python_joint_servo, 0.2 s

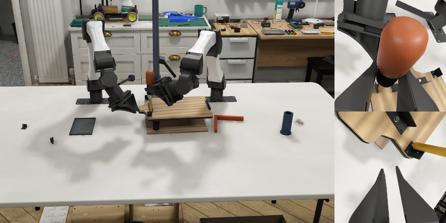R joints 16 9 108 39 61 46, 382 -95 105, 22 56 -80, 34 73 60, 16. L joints 24 34 70 67 28 103, 396 -40 213, -29 -83 -47, -95 32 3, 30. Camera 1876 -40 835, -90 5 -44, 5 100 0
right.servo_j([0.276, 0.162, 1.880, 0.677, 1.070, 0.805])
right.gripper.move(0.016)
left.servo_j([0.428, 0.587, 1.216, 1.173, 0.494, 1.794])
left.gripper.move(0.030)

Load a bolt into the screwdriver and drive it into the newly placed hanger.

left.servo_j([0.427, 0.588, 1.216, 1.173, 0.494, 1.794])
left.gripper.move(0.020)
